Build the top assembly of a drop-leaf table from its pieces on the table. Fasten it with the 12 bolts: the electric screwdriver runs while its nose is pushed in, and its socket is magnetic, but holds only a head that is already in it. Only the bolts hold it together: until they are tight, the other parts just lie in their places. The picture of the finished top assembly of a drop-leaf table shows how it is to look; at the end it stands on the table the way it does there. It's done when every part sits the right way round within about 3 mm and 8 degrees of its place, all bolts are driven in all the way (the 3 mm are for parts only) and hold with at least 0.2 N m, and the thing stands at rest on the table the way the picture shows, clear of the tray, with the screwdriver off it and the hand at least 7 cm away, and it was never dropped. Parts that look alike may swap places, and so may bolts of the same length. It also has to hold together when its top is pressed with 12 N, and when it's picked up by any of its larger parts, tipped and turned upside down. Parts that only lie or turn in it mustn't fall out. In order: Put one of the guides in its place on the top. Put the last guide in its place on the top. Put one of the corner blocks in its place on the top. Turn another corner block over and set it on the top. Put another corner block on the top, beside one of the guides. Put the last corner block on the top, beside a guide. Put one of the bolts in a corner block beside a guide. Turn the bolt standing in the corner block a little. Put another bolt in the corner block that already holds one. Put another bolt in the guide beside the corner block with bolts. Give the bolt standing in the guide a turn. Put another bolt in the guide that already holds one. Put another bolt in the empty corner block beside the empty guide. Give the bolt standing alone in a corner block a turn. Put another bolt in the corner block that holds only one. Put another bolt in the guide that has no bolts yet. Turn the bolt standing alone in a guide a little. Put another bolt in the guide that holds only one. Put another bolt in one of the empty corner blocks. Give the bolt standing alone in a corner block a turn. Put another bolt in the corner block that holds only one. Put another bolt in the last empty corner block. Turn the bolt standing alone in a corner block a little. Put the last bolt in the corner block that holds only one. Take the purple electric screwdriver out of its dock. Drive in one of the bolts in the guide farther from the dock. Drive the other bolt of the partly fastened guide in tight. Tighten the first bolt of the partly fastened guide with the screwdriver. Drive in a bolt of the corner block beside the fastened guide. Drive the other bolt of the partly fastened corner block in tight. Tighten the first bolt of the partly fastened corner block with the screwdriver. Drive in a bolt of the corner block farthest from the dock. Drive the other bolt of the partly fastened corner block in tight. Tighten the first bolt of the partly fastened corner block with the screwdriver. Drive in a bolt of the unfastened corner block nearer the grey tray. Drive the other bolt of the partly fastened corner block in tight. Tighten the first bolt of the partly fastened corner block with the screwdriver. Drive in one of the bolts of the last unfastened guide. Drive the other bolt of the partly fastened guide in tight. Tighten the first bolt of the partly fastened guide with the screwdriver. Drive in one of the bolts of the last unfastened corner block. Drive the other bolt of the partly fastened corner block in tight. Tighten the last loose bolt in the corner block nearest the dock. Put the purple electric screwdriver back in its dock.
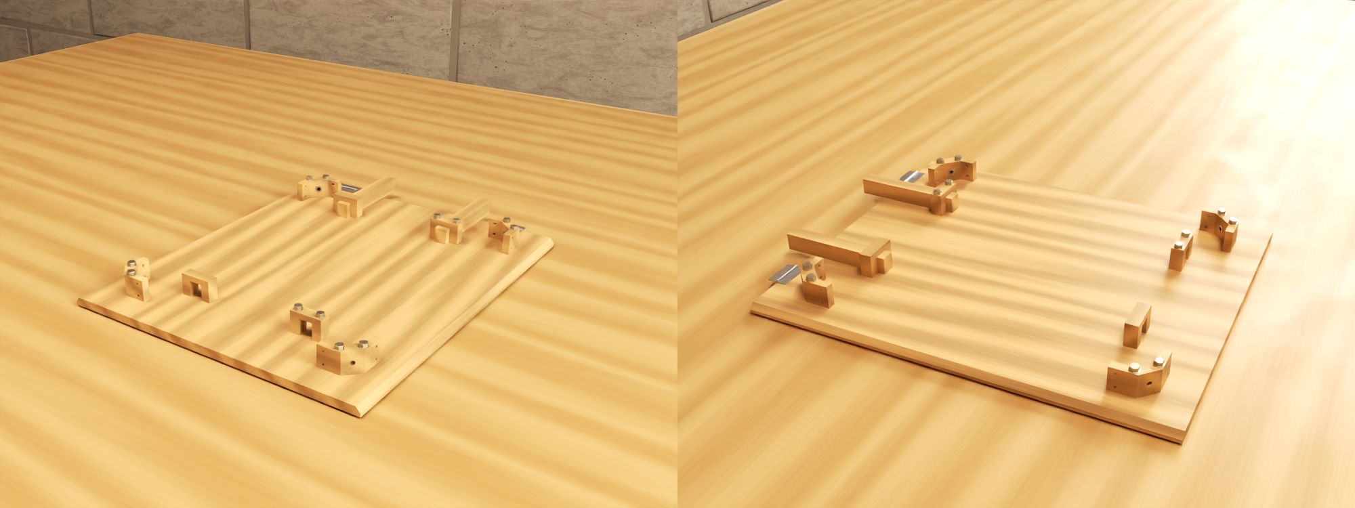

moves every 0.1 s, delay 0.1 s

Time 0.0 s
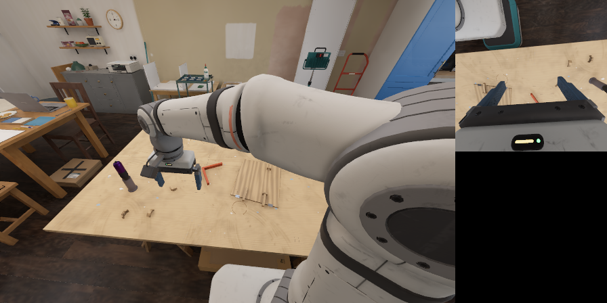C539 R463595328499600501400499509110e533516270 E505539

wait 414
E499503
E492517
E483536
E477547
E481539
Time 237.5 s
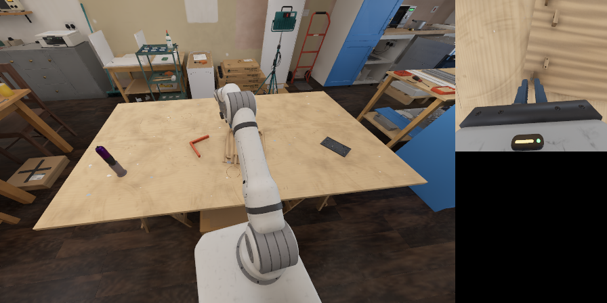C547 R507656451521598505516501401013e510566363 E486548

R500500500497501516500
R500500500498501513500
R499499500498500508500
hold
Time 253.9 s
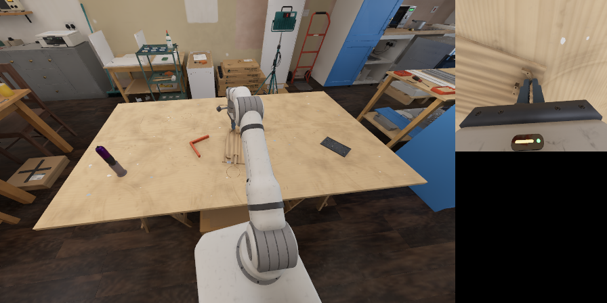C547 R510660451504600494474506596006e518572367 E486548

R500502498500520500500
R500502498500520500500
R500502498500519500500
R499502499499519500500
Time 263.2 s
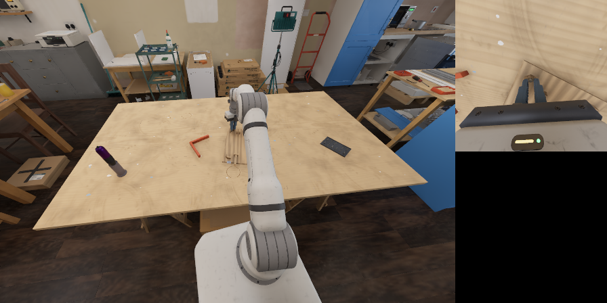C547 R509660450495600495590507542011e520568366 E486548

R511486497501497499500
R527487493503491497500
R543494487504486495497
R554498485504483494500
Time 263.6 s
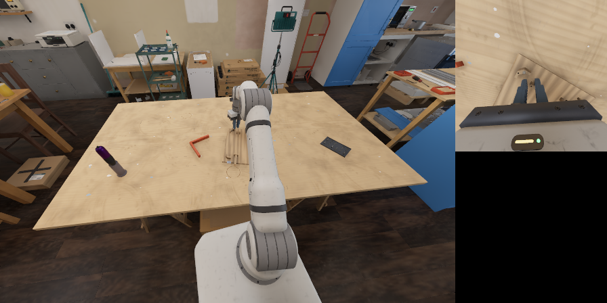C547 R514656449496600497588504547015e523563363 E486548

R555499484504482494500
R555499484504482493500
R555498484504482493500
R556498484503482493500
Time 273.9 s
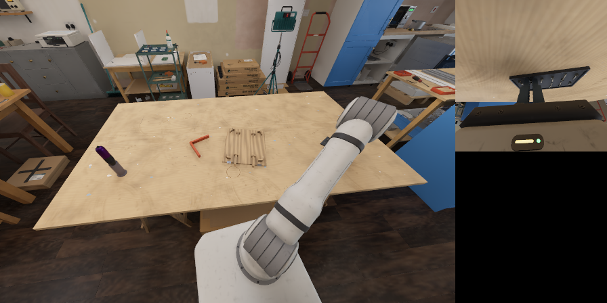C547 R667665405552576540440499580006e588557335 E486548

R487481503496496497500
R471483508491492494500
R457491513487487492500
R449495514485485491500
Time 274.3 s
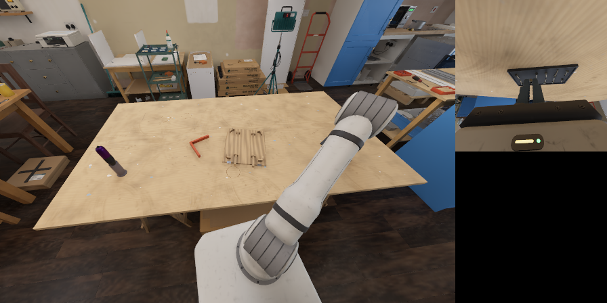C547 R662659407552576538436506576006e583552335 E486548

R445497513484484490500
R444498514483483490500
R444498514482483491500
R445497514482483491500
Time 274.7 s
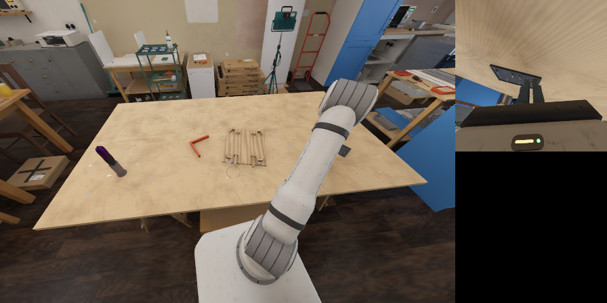C547 R640657412555577533423531556006e571547339 E486548

R444497514482483491500
R445497514482483492500
R444497514482483492500
R444497514482483493500
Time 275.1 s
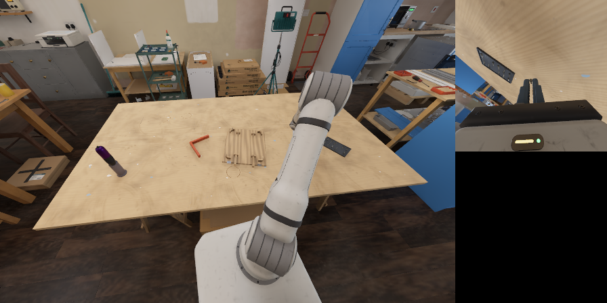C547 R621656417557577528419550530006e558544343 E486548

R443497514482483493500
R444497514482484493500
R444497514482483493500
R445497514482483494500
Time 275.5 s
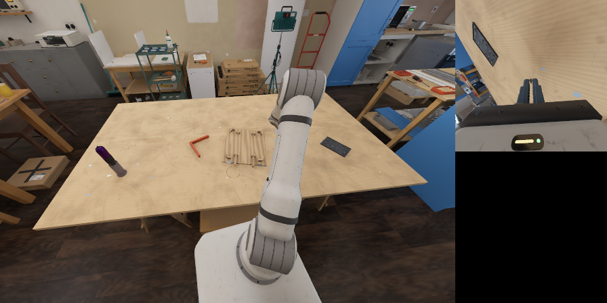C547 R595655423560577521422563492006e545544347 E486548

R444496515481483494500
R444496515481484494500
R443497515481484494500
R444497515481483495500
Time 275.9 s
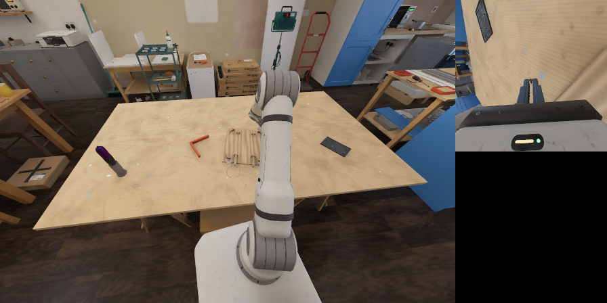C547 R572653429562577515434562458006e532547352 E486548

R444497515481483495500
R445497515481484496500
R445497515480484496500
R445497515480484496500
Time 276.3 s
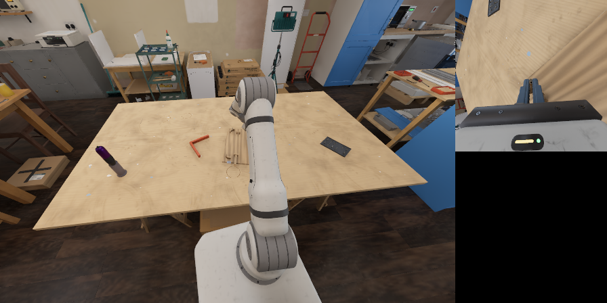C547 R549652435565575510452551429006e519553356 E486548

R444497515480484496500
R445496514480484497500
R445496514480484497500
R446496515480484498500
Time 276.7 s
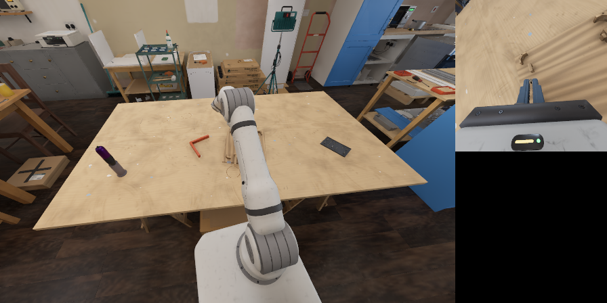C547 R526650442567574503473529408006e507563361 E486548

R449499514481485498500
R456502511484487498500
R467507507488490499500
R480512505493494499500
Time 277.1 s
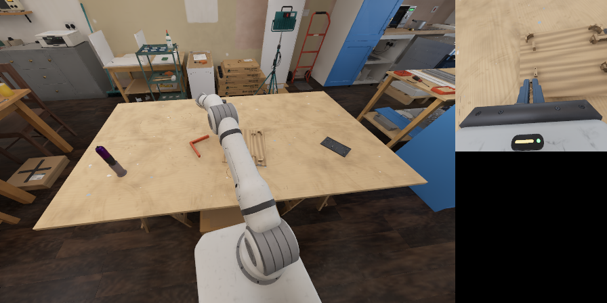C547 R506650447569572498493504400006e495580365 E486548

R492512503497497500500
R498507501499499500500
hold
hold
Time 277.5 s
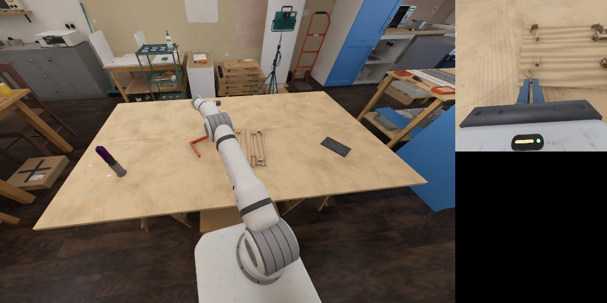C547 R500654448570571497499497400006e492589366 E486548

hold
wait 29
R502500499
R505501499
R508500500
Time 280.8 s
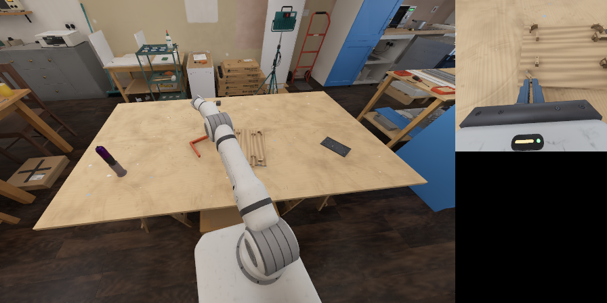C547 R501654448570572497499497400006e492588367 E486548

R509500500501499500500
R508499500
R507499500
R505500500
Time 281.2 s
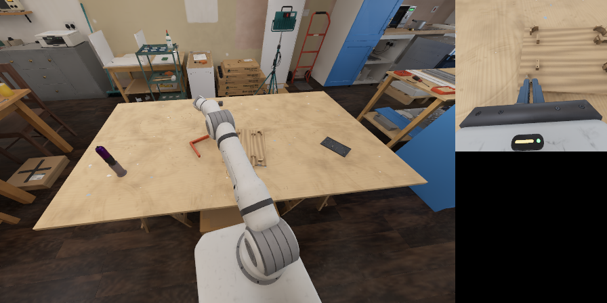C547 R504654448570571498500498400006e494585366 E486548

R503501500
R500502500
hold
R500502499
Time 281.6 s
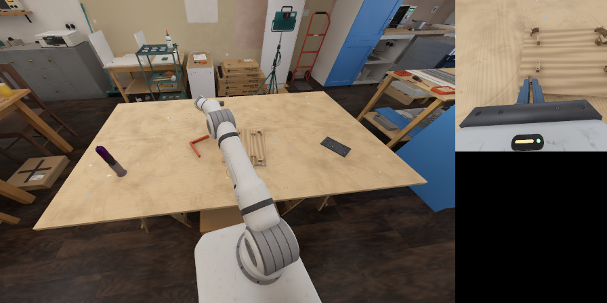C547 R505654449570571498500498400006e495585366 E486548

R500501499
R500502500
R500502500
R500502500
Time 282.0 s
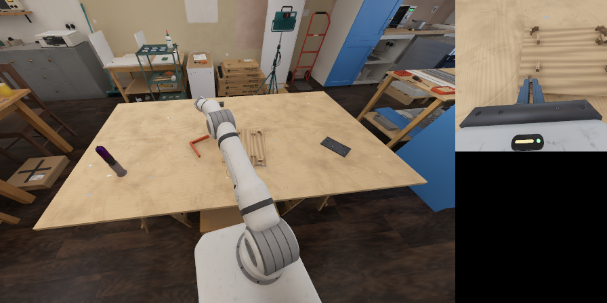C547 R505655448570571498500498400006e494585367 E486548

R501502500
R500502500
hold
hold
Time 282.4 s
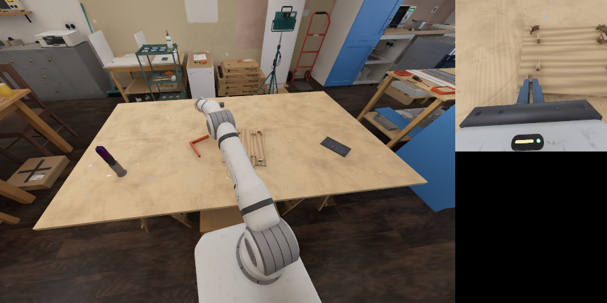C547 R505656448570571498500498400006e495586367 E486548

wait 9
R500501500
R500504500
R500506500
R500506500
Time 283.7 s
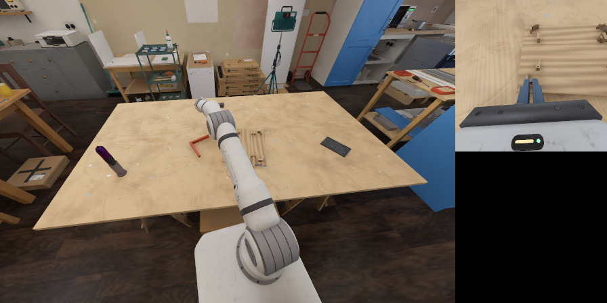C547 R505657449570571498500498400006e494586367 E486548

R500504500500500500514
R500502499500500500507
hold
R500499500
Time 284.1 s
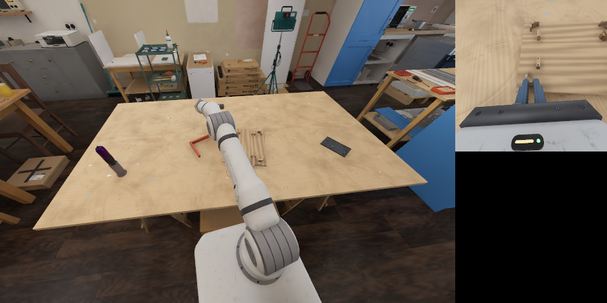C547 R505659448570571498500498400013e494587367 E486548

R501497500
R501493500
R500490500500500502500
R500490500500500504500
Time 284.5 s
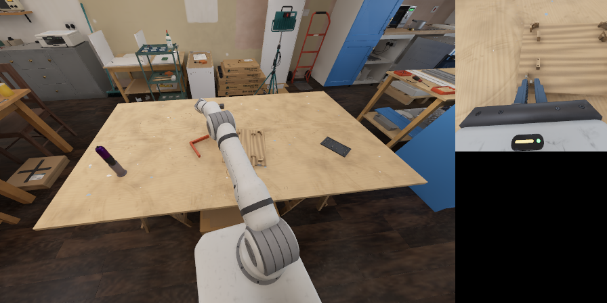C547 R505658448570571498500498400013e494586367 E486548

R500493500501500509500
R500496500501500514500
R499499499500500518500
R499501499500500519500
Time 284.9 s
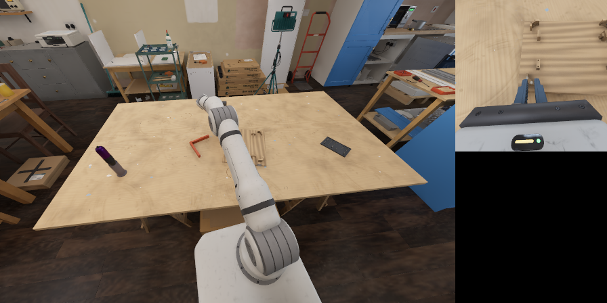C547 R505655449561579499500499400013e497580366 E486548

R500501500500500519500
R500500500500499519500
R499501500500499519500
R499500500500500519500
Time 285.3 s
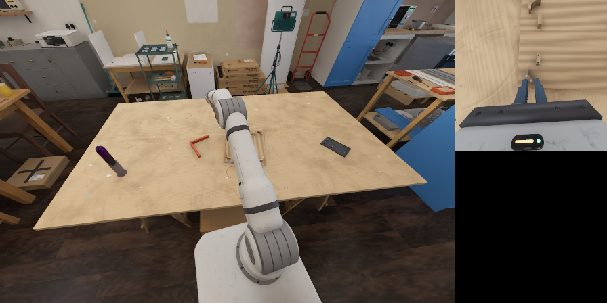C547 R505655448539592499501499400013e505571364 E486548

R499500500500500519500
R500500500500500519500
R500500499501500517500
R500500500501500514500
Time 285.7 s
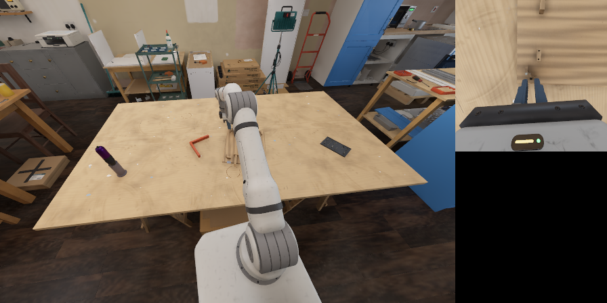C547 R504656449513599499502499400013e512565363 E486548

R500499500500500509500
hold
R500500500500500501500
hold
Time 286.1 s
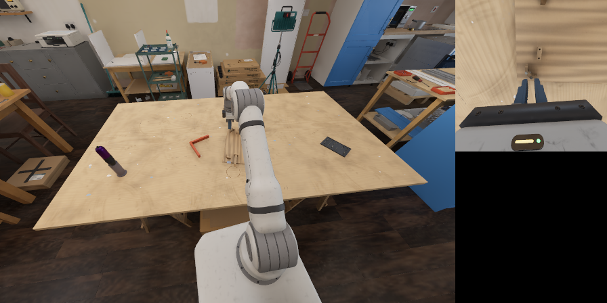C547 R505656449499600500502500400013e516563363 E486548

hold
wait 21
R500502499
R500506499
R500508499
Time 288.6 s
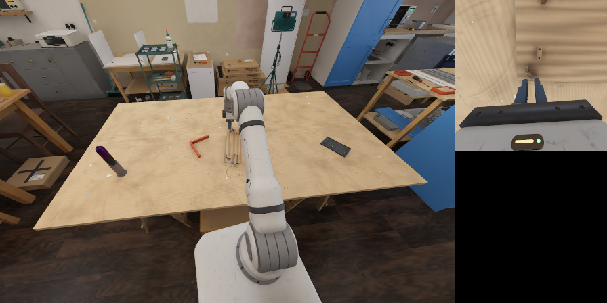C547 R505656449499600500502500400013e516563363 E486548

R500507500
R500504500
R500503500
hold
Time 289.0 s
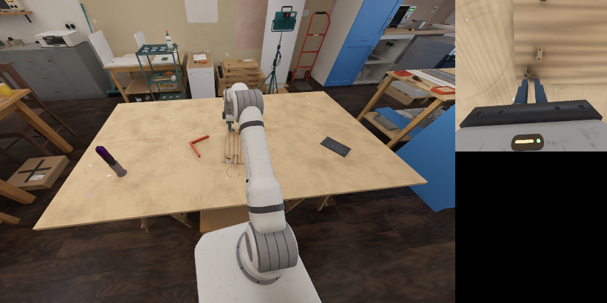C547 R505659448499600500502500400013e516564363 E486548

hold
R500500500500500500487
hold
hold
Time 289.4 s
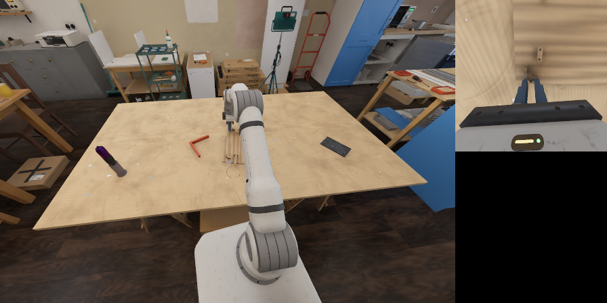C547 R505660448499600500502500400012e516565363 E486548

hold
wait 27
R500499500500500499500
R500499500500500498500
R500500500
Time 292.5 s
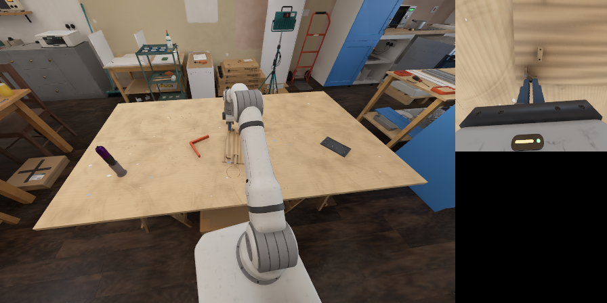C547 R505660448500600500502500400006e516565363 E486548

R500501500
hold
R500501500
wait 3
R500501499
hold
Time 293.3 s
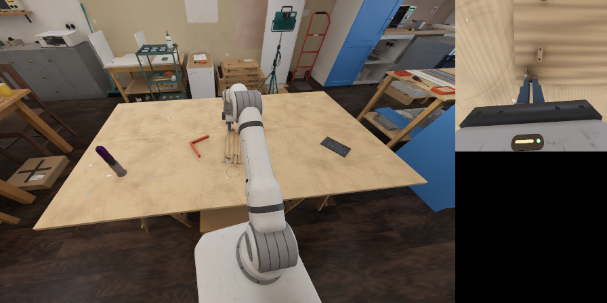C547 R504660449501600500502500400006e516565364 E486548

hold
R501501499
R501501500
hold
R501501501
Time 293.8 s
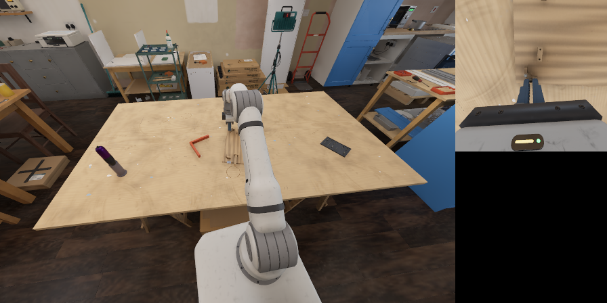C547 R505660449501600500502500400006e516565364 E486548

R500501501
hold
R499501500
hold
R499501499
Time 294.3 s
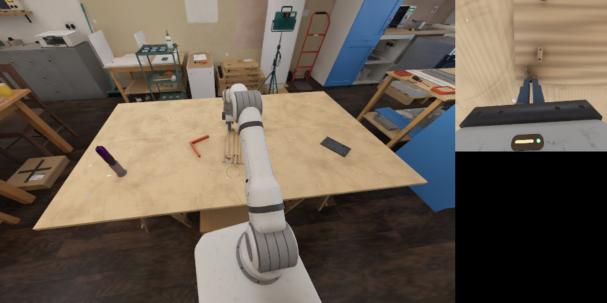C547 R504660449501600500502500400006e515565364 E486548

R500501498
R501501499
hold
R501501500
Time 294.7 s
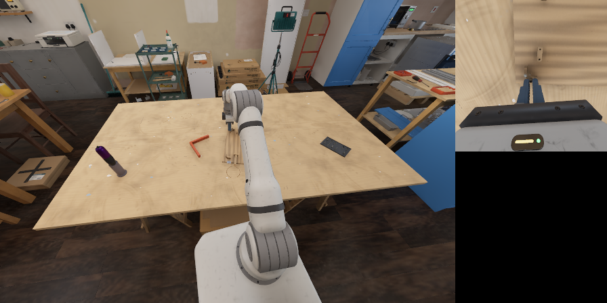C547 R505660449501600500502500400006e516565363 E486548

R501501501
hold
R500501502
R500501501
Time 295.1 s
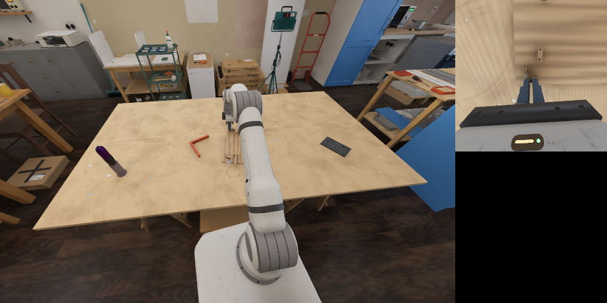C547 R505660449501600500502500400006e516565364 E486548

R500501500
R500501499
hold
hold
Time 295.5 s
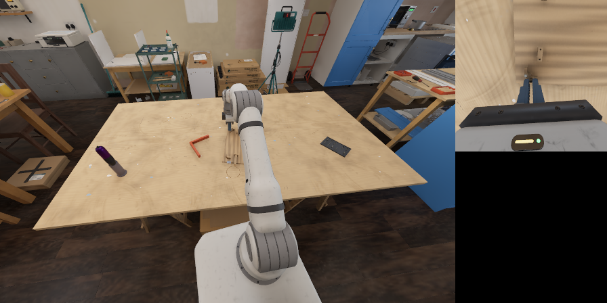C547 R505660449501600500502500400006e516565364 E486548

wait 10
R500500500
hold
R500500500500500500515
R500500500500500500505
hold
hold
hold
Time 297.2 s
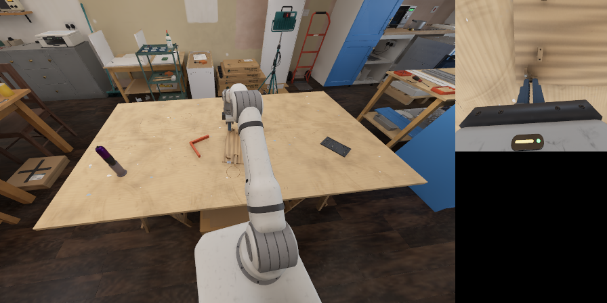C547 R505660449501600500502500400006e516565364 E486548

hold
hold
hold
hold
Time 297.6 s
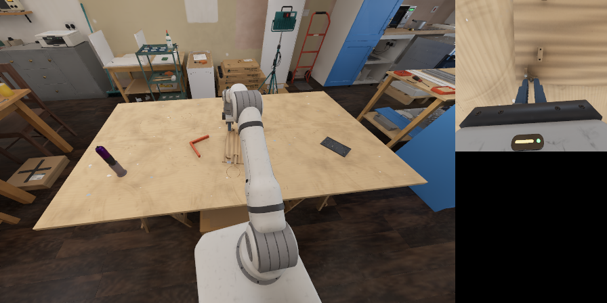C547 R505660449501600500502500400011e516565364 E486548

hold
hold
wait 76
R500499500500500500503
R503493499500501500500
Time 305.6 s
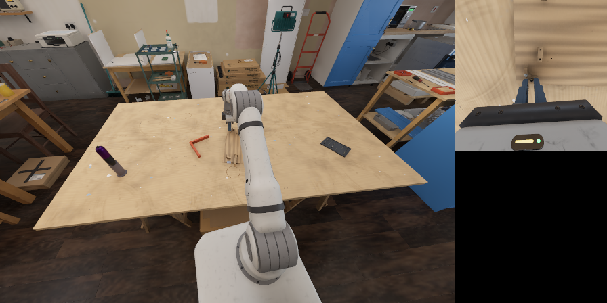C547 R505660449501600500502500400011e516565364 E486548

R508486497501503499500
R521486493502509498496
R535493489503515498500
R548498486503520498500
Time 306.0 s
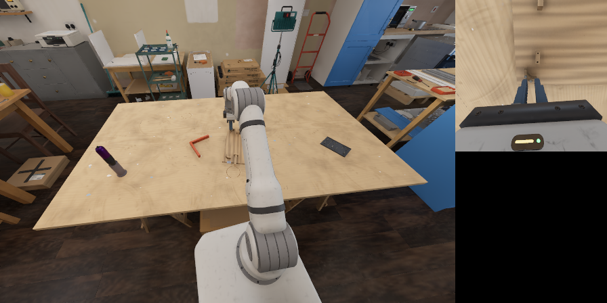C547 R508656447502600501496502400014e517561362 E486548

R554499484504523497500
R556499483505524496500
R556499483505524497500
R556498484506524497500
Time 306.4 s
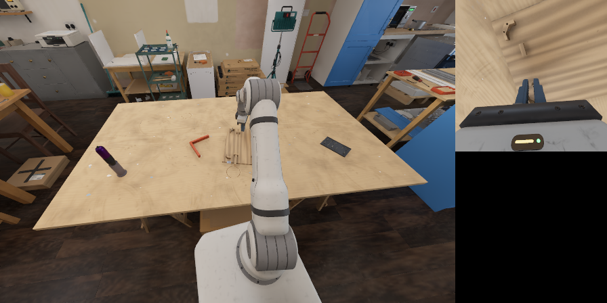C547 R529655441507600506466508406010e526553356 E486548

R556498484506524497500
R556498483506524498500
R556498484507523498500
R557498484507523498500
